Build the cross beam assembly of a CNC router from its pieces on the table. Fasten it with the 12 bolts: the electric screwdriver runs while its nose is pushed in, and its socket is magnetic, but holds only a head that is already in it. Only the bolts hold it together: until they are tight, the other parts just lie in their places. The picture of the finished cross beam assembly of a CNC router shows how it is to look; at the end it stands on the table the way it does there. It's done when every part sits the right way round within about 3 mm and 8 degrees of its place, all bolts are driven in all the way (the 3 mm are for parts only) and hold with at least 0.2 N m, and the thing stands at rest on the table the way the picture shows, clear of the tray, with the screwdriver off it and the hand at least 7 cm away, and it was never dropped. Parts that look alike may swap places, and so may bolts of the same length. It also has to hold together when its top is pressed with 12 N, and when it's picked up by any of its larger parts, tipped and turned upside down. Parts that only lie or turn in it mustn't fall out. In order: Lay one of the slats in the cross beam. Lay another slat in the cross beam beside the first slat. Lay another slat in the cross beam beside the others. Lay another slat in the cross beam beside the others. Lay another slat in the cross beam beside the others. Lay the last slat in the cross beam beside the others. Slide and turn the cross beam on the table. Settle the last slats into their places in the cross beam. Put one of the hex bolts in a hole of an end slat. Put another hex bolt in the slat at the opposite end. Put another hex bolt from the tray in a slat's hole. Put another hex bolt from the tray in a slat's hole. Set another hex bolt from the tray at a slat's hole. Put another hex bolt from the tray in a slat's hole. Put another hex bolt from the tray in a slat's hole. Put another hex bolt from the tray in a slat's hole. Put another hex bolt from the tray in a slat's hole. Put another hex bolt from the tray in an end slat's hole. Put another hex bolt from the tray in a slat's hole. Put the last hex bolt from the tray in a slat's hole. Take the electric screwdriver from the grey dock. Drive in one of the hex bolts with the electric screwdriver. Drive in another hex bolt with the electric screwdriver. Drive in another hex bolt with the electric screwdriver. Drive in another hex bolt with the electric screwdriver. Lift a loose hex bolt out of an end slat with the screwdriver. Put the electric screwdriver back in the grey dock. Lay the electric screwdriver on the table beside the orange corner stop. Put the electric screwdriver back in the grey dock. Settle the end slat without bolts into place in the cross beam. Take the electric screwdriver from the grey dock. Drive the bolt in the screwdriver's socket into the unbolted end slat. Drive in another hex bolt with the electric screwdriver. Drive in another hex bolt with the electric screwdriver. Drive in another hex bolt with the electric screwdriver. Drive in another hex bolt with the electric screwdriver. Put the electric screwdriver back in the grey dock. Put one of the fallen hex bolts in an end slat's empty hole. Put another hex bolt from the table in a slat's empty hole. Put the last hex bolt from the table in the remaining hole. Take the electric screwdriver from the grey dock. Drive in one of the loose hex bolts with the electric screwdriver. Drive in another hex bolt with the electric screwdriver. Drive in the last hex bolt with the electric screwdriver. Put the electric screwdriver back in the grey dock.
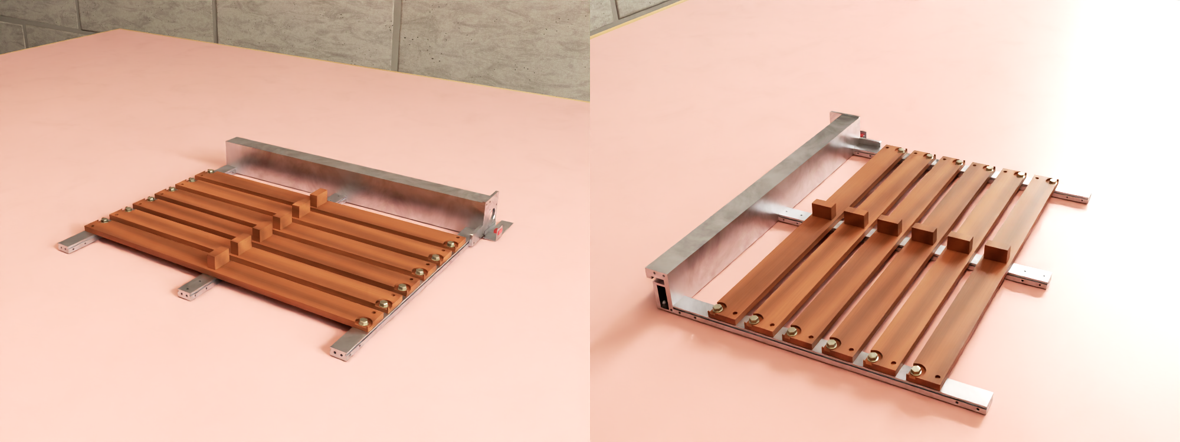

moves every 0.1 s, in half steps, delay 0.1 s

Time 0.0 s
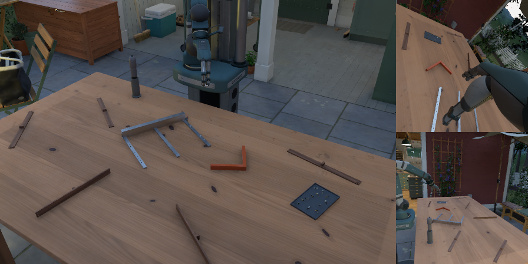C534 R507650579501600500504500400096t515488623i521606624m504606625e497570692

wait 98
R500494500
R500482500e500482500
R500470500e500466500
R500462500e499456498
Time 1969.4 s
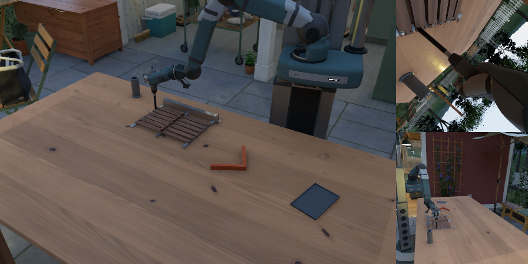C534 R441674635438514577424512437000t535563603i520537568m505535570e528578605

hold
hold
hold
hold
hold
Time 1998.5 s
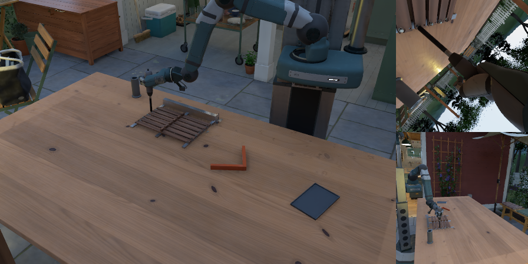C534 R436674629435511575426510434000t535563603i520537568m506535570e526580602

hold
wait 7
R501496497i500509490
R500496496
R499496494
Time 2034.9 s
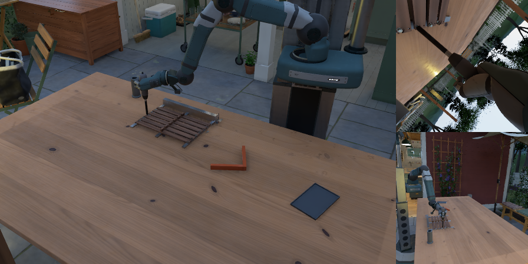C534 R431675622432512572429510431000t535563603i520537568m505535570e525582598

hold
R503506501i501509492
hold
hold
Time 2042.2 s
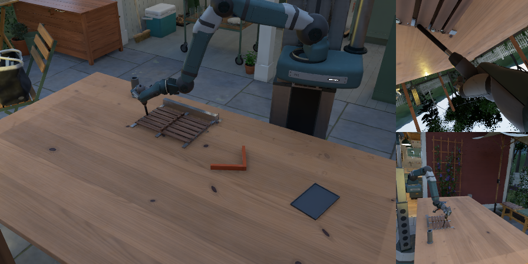C534 R429673605420487559441542431000t535563603i520537568m506535570e524584590

hold
R498498501498500501500m500507485
hold
hold
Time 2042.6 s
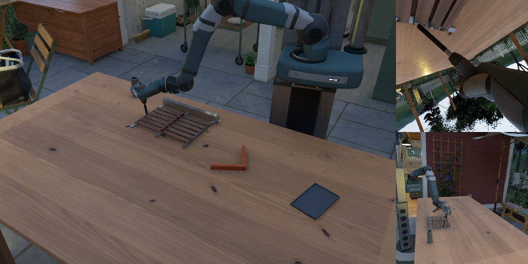C534 R428672605421488560441540430000t535563603i520537568m506535570e524583590

hold
hold
hold
hold
Ri500509491
hold
hold
hold
hold
hold
Rm500508485
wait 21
R502498504496502497500
R501492520486506499500m500508486
R500488534476510502500
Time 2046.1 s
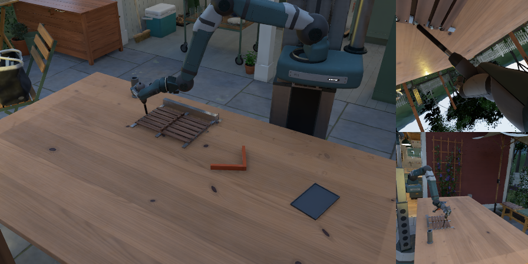C534 R429672606421488560440540430000t535563603i520537568m505535570e524583590

R501488540474510503500
R503490539473510501500
R505494538471510502500
R506496536472510504500
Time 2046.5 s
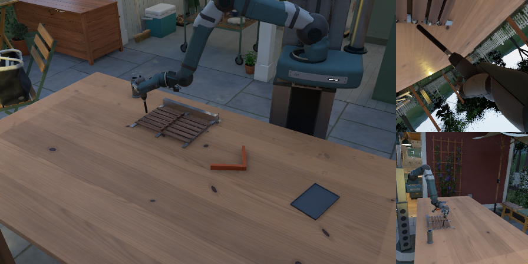C534 R429670614426499567435526429000t535563603i520537568m505535570e525580594

R503498530476508502500
R501500522480506501500
R501500511489504501500
hold
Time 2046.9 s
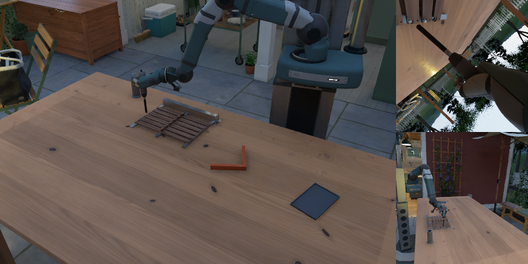C534 R430671621431510571430511430000t535563603i520537568m505535570e526579597

hold
hold
Rm501508486
hold
hold
hold
hold
hold
hold
hold
Rm500508486
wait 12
R494500489498498501500
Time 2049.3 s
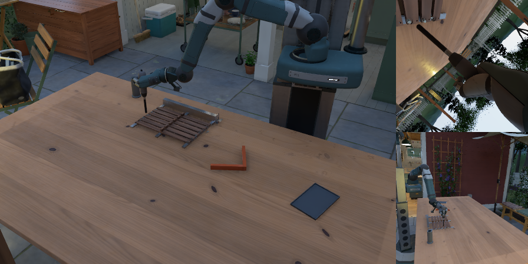C534 R430671621431510571429510430000t535563603i520537568m505535570e526579598

R487502475498496501500
R488506473498496501500
R491510480498496501500
R497510490
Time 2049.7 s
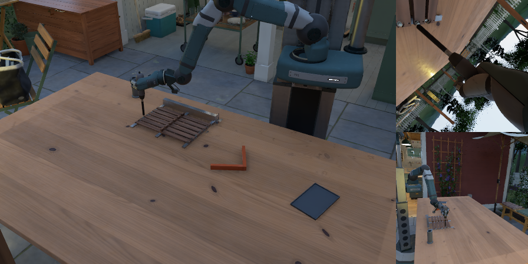C534 R428672617429510570431509428000t535563603i520537568m505535570e525581596

R498506496
R498502496
R501502497
hold
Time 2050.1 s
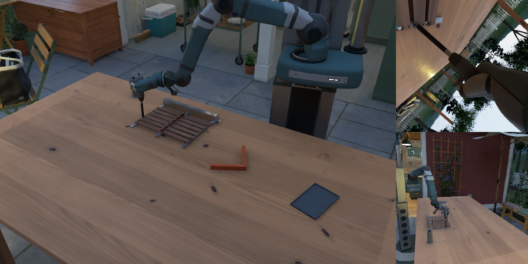C534 R427673616429510569431509428000t535563603i520537568m505535570e524583595

hold
R500502500
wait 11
R500504500
R500506500
hold
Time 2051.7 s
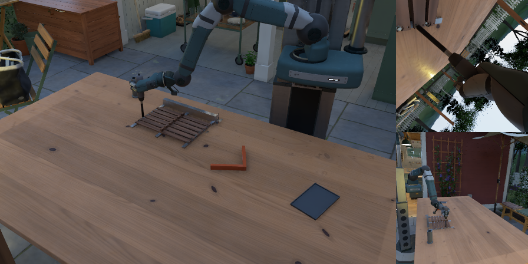C534 R427673616429510569431509428000t535563603i520537568m505535570e524583595

R502506499m501508486
hold
R500508500
hold
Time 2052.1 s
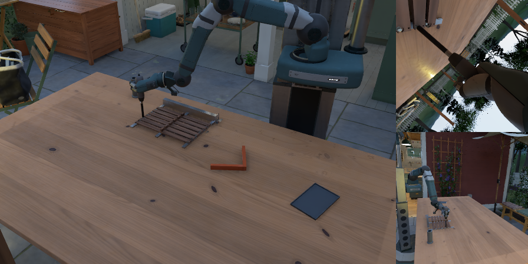C534 R427674616429511569431509428000t535563603i520537568m505535570e524583595

hold
hold
R503508501
hold
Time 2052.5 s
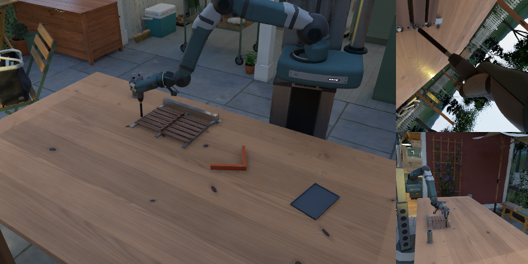C534 R427674616429510569431509428000t535563603i520537568m506535570e524584595

hold
hold
hold
R501506502
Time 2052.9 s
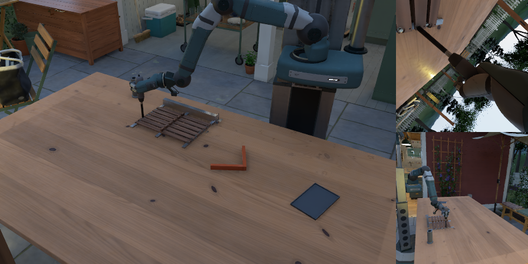C534 R427674616429510569431509428000t535563603i520537568m505535570e524584595

hold
hold
R502506499
Ri501508490
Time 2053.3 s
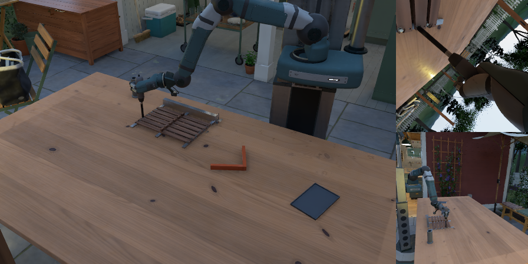C534 R427674616429510569431509428000t535563603i520537568m505535570e524584595

R503508501
hold
hold
hold
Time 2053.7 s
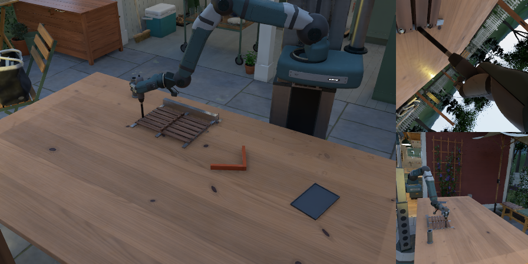C534 R427675616429510569431509428000t535563603i520537568m505535570e524584595

hold
hold
hold
R500508500i501509491
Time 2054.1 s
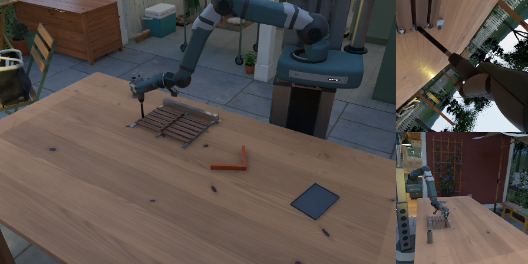C534 R427675616429510569431509428000t535563603i520537568m506535570e524584595

hold
hold
R503506501
hold
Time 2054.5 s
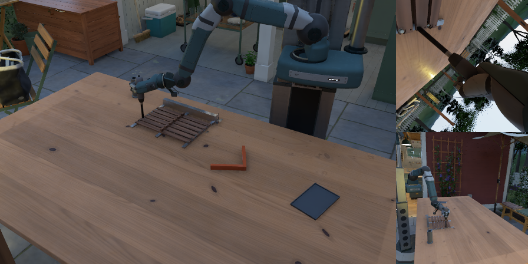C534 R427675616429510569431509428000t535563603i520537568m505535570e524584595

hold
hold
R501508502i500509491
hold
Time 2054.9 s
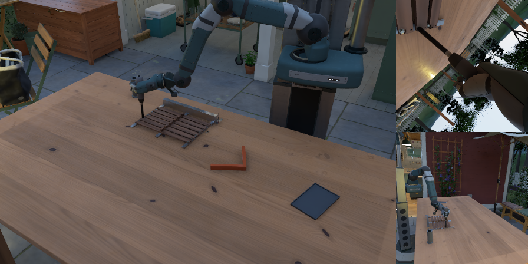C534 R427675616429510569431509428000t535563603i520537568m506535570e524584595

hold
R503506501
hold
hold
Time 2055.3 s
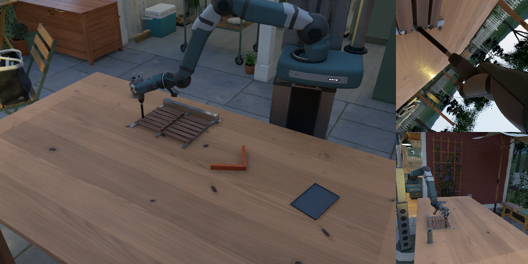C534 R427675616429511569431509428000t535563603i520537568m505535570e524585595

R501508502
Ri501509491
hold
hold
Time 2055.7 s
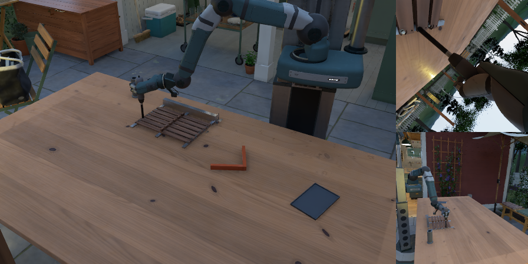C534 R427676616429511569431509428000t535563603i520537568m505535570e524585595

hold
hold
hold
R502508499
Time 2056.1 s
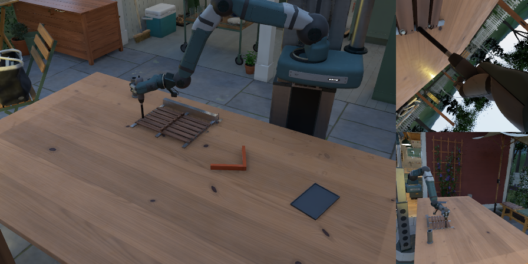C534 R427676616429511569431509428000t535563603i520537568m505535570e524585595

hold
R503508501
hold
R503510505
